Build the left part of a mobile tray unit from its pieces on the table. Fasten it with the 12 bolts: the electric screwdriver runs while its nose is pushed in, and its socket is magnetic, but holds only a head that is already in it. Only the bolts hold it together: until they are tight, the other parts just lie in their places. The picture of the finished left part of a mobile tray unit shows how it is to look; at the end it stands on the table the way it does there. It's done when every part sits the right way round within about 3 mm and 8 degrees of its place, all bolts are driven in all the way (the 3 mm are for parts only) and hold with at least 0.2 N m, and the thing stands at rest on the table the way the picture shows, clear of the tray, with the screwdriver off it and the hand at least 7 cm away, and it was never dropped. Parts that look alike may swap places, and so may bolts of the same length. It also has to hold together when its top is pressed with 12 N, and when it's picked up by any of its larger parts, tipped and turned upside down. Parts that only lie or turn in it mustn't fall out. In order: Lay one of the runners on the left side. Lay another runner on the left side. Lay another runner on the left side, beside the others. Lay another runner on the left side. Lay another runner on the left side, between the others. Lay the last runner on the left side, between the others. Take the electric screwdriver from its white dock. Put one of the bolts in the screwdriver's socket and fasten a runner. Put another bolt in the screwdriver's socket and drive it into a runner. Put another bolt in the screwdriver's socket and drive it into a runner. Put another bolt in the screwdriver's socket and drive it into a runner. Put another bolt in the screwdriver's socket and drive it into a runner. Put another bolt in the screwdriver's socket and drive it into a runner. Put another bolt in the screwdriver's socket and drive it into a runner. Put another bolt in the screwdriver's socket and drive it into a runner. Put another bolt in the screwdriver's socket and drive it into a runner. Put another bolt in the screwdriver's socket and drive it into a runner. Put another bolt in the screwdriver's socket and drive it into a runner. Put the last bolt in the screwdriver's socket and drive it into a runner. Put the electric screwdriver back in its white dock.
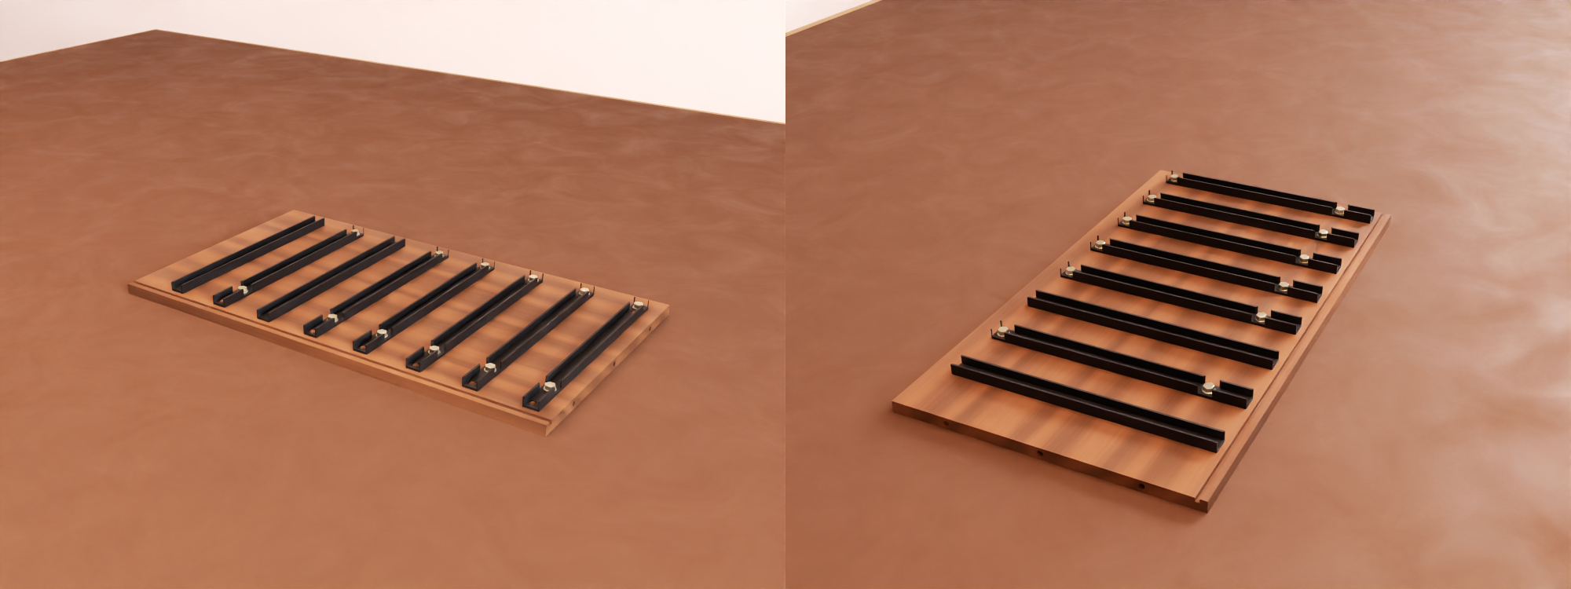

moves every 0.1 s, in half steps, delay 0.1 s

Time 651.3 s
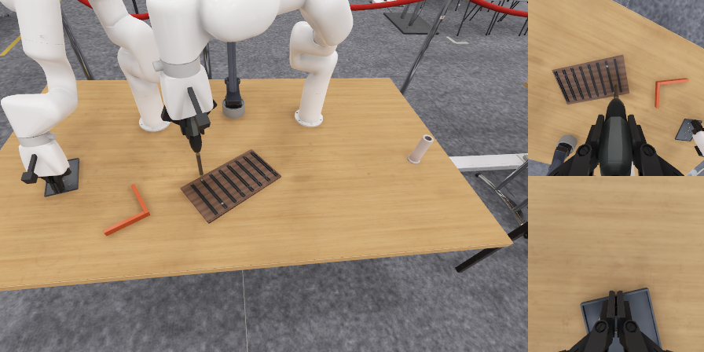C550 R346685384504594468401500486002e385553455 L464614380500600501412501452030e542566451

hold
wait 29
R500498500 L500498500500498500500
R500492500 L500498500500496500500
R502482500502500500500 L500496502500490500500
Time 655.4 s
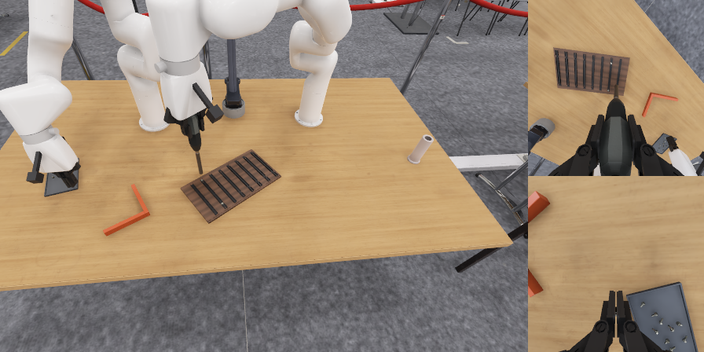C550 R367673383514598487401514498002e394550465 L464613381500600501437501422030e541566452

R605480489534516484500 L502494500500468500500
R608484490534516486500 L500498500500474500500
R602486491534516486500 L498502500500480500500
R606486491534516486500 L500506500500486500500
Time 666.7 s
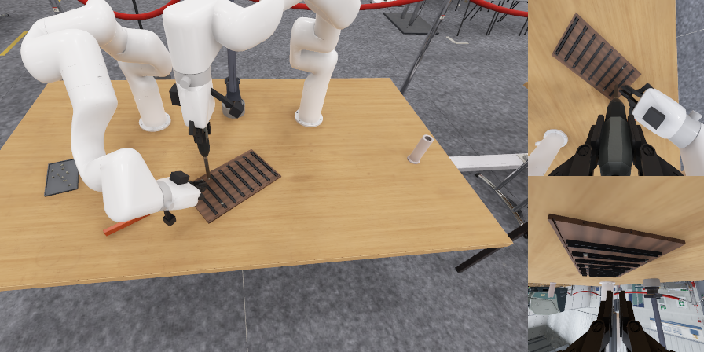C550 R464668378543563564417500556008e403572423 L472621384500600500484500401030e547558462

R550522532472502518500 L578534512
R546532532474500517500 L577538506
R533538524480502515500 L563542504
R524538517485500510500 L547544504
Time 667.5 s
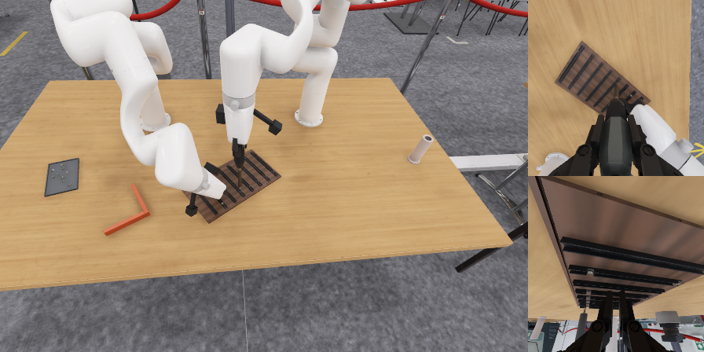C550 R476681385531583546417499556008e411567429 L493637387500600501484501401030e554553471

R502510500 L498514502
L496508502
R500502500 L498506502
hold
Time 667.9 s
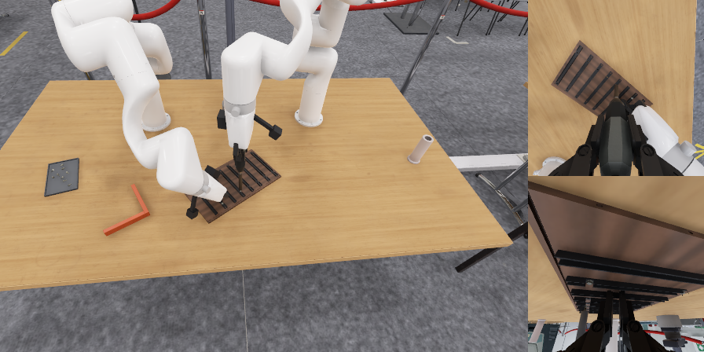C550 R476683385531583546417500556008e411568429 L493640387500600501484501401030e554553471

hold
hold
hold
hold
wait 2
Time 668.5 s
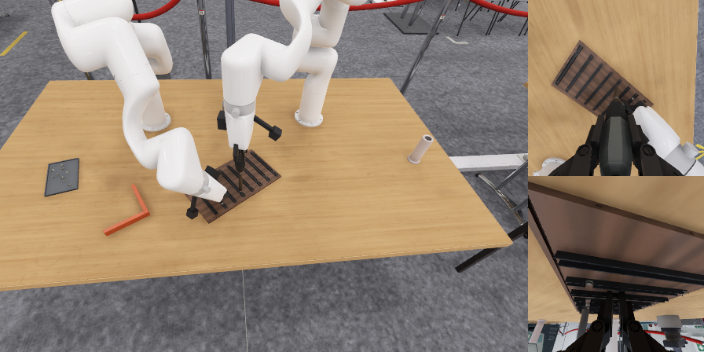C550 R476683385531583546417500556008e411568429 L493641387500600501484501401030e554553471

hold
hold
hold
hold
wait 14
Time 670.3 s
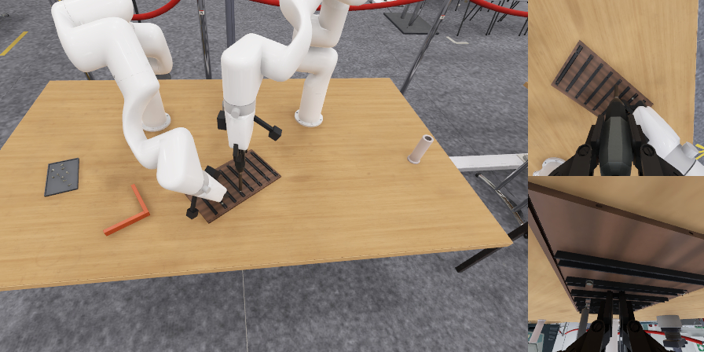C550 R476683385531583546417500556008e411568429 L493641387500600501484501401030e554553471

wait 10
R500502500 L500500500
R500504500 L498504500
R500504502 L498508502
R500504502 L498506502
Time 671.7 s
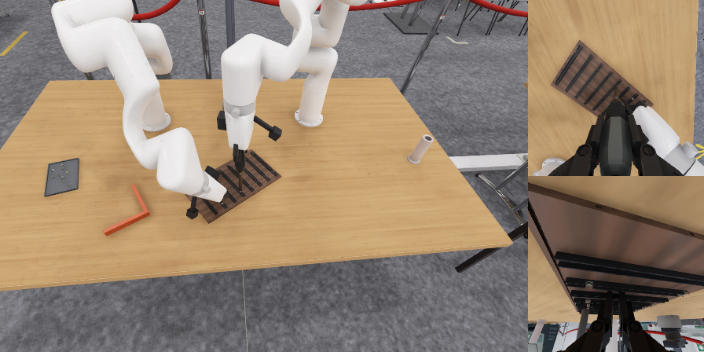C550 R476683385531583546417500556008e411568429 L493641387500600501484501401030e554553471

R499506504 L500502500
R499510504 L500502500
L500502500
hold
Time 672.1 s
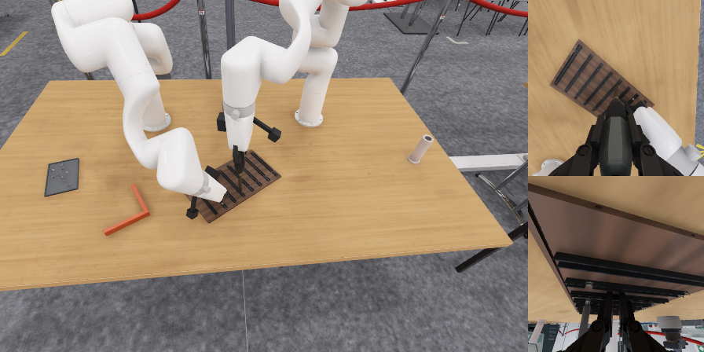C550 R476683385532583546417500556008e411568429 L493643387500600501484501401030e554553470

hold
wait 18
L500504502
L502512504
L503516506
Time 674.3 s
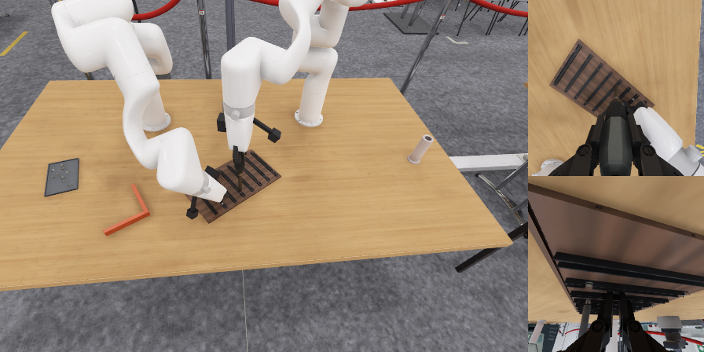C550 R476683385531583546417500556008e411568429 L493643388500600501484501401030e554553471

L502514504
L502516504
L502516504
hold
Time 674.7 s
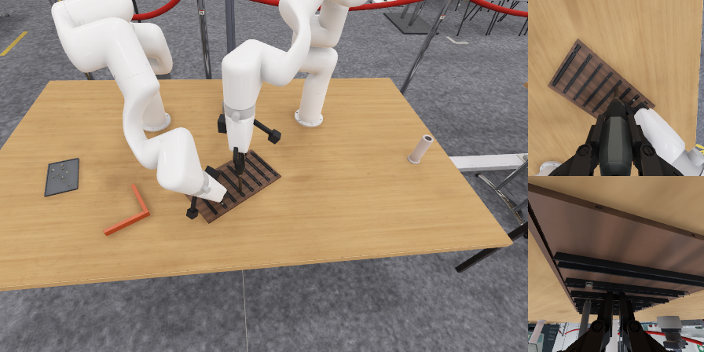C550 R476683385531583546417500556008e411568429 L493644388500600500484500401030e554553471

hold
L502514504
hold
L501514504
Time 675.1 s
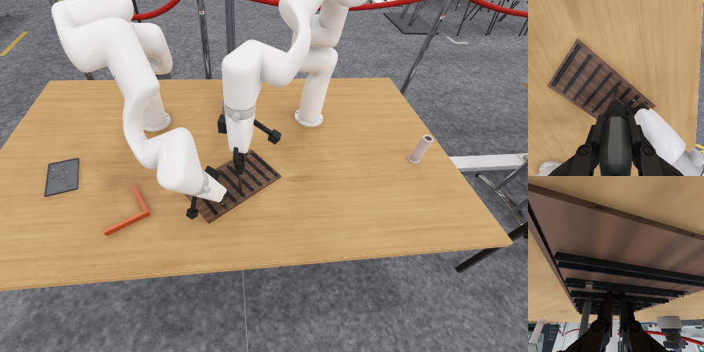C550 R476683385531583546417500556008e411568429 L493644388500600500484500401030e554553471

hold
L502514504
hold
hold
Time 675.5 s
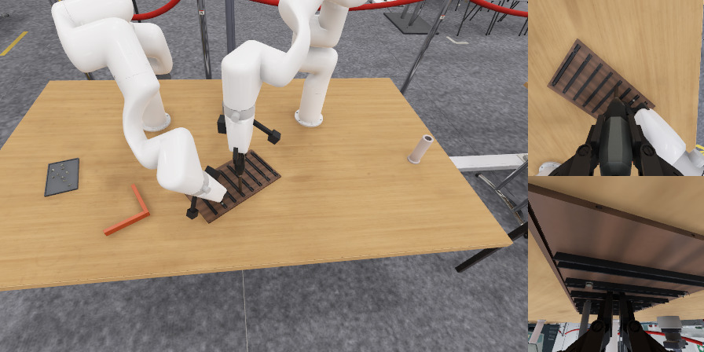C550 R476683385531583546417500556008e411568429 L493645388500600500484500401030e554553471

L502514504
hold
hold
L502514504
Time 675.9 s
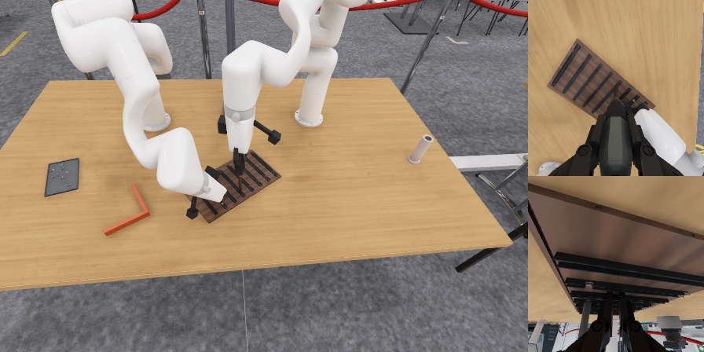C550 R476683385531583546417500556008e411568429 L493645388500600500484500401030e554553471

L503514506
hold
L503514506
hold
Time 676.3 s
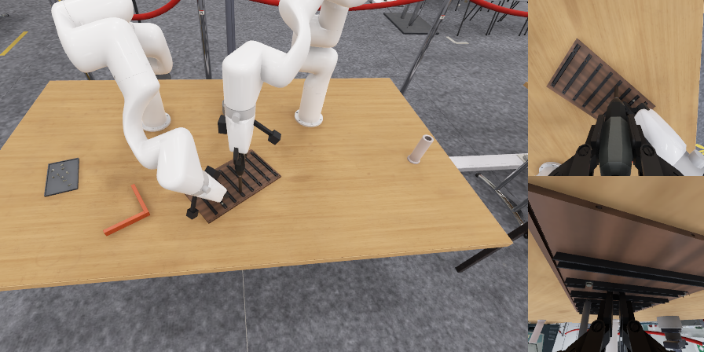C550 R476683385531583546417500556008e411568429 L493645388500600500484499401030e554553471

hold
hold
hold
hold
